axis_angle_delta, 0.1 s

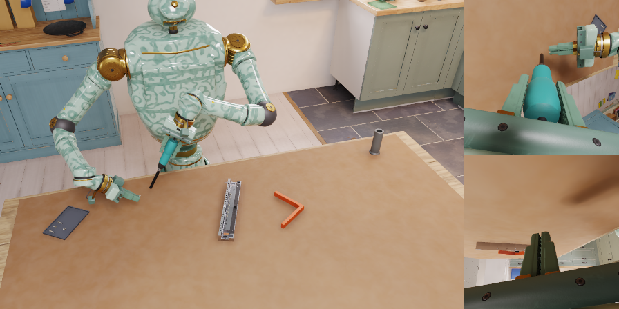R 369 -239 59, -1 74 -68, -98 -15 -16, 2. L 370 -96 245, 1 -48 -88, -35 -82 45, 37. Base. Camera 1577 -175 1108, -78 20 -60, 26 97 -1

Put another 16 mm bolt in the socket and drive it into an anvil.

right position: -0.6 2.1 0.1; rotation: 0.37 0.70 -0.61 11.3; gripper: 0.3
left position: -0.1 -0.7 -0.8; rotation: -0.96 0.13 -0.26 0.5; gripper: 2.7
base: 0.0 0.0 0.0
